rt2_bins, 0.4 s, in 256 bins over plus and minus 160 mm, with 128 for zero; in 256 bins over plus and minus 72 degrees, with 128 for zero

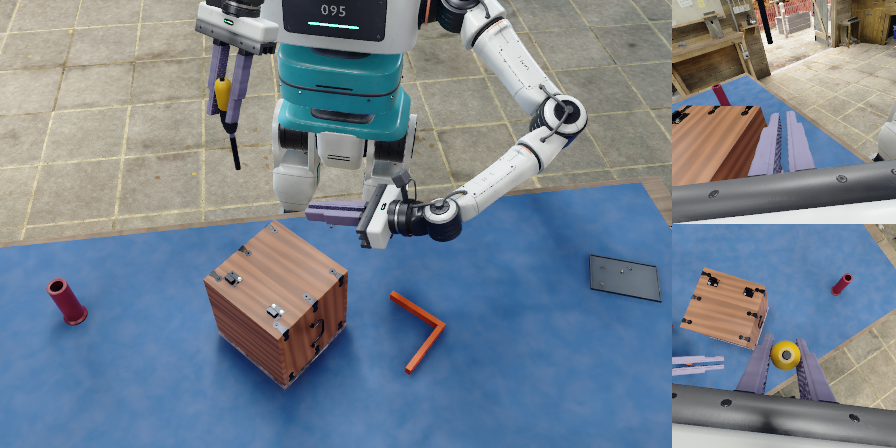R 425 -143 428, 42 -17 -89, -37 -93 0, 30. L 439 14 212, -17 -94 -30, -98 19 -5, 9. Base. Camera 1166 181 1091, -62 -11 -78, -17 98 1

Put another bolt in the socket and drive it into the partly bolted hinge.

0 128 128 128 128 128 128 255 97 128 104 165 75 87 100 128 128 128
